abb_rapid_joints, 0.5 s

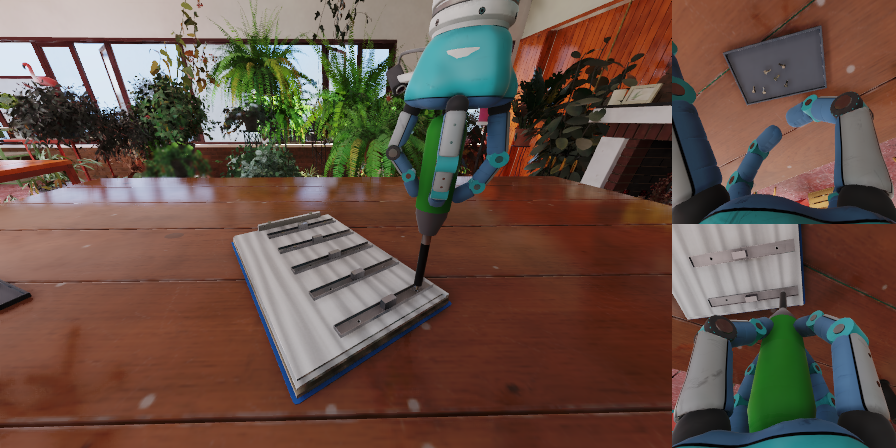R joints 88 72 -72 136 -81 84 38, 328 -225 151, 1 0 -100, -71 -71 0, 26, tips 0 -21 122, 20 0 122, 0 19 122, -21 0 122. L joints 95 62 -91 79 -75 81 -68, 553 322 142, 0 0 -100, -21 -98 0, 11, tips 0 12 111, 96 0 109, 0 -12 111, -93 0 111. Torso joints 354. Base. Head -24 25. Camera 162 -37 217, 83 -36 -42, -40 -92 0
T_ROB_R: MoveAbsJ [88.3,72.2,-72.5,136.3,-80.6,84.3,37.7], vmax, fine, tool0;
T_ROB_R: g_MoveTo 26.3;
T_ROB_R: Set_thumb [0.0,-20.5,121.9];
T_ROB_R: Set_index [20.1,0.0,122.1];
T_ROB_R: Set_middle [0.0,19.2,122.4];
T_ROB_R: Set_ring [-20.7,0.0,122.0];
T_ROB_L: MoveAbsJ [95.1,62.0,-90.5,79.1,-74.7,80.8,-68.1], vmax, fine, tool0;
T_ROB_L: g_MoveTo 10.8;
T_ROB_L: Set_thumb [0.0,12.0,111.5];
T_ROB_L: Set_index [96.1,0.0,108.7];
T_ROB_L: Set_middle [0.0,-12.2,111.3];
T_ROB_L: Set_ring [-93.4,0.0,111.1];
Set_torso [354.3];
Set_base [0.0,0.0,0.0];
Set_head [-23.8,25.0];

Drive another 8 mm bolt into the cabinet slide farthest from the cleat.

T_ROB_R: MoveAbsJ [87.8,71.9,-72.8,136.3,-81.3,84.1,38.0], vmax, fine, tool0;
T_ROB_R: g_MoveTo 11.5;
T_ROB_R: Set_thumb [1.0,10.4,100.9];
T_ROB_R: Set_index [-20.9,-4.0,87.1];
T_ROB_R: Set_middle [2.0,-18.8,92.4];
T_ROB_R: Set_ring [18.3,-5.0,90.0];
T_ROB_L: g_MoveTo 11.0;
T_ROB_L: Set_thumb [0.0,11.6,111.5];
T_ROB_L: Set_index [96.2,0.0,108.9];
T_ROB_L: Set_middle [0.0,-11.9,111.2];
T_ROB_L: Set_ring [-96.6,0.0,108.0];
Set_head [-23.9,25.0];
